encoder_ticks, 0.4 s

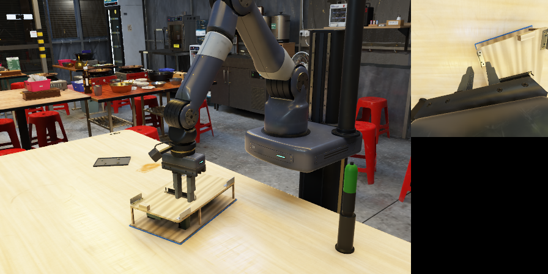R joints -6 51 90 -1 40 -12, 510 47 891, 0 -2 -100, 32 -95 1, 30. Torso joints 588. Base. Camera 1016 822 1332, -57 -77 -29, -79 61 -3
1977,2631,3068,2034,2502,1916,30,588,0,0,2048

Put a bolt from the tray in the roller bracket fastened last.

1977,2632,3067,2035,2503,1915,30,588,1,-6,2048
